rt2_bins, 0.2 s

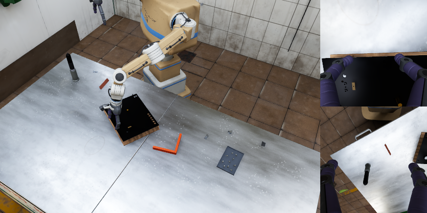R 400 -86 423, 0 0 -100, 0 100 0, 126, tips 0 -74 146, 0 74 147. L 584 410 80, 25 0 -97, 0 -100 0, 76, tips 0 47 146, 0 -46 147. Base. Camera 825 1349 1270, -33 -57 -75, -86 51 0

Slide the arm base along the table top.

0 128 128 128 128 128 128 0 128 128 128 128 128 128 134 121 112 127 128 130 101 128 128 128 128 128 128 128 128 128
